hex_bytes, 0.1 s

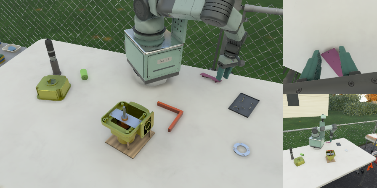R 420 768 1047, -12 99 -6, -87 -13 -47, 40. Camera 810, 0 65 76, 100 0 0

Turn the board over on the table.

8028137EC7C37D88E295F
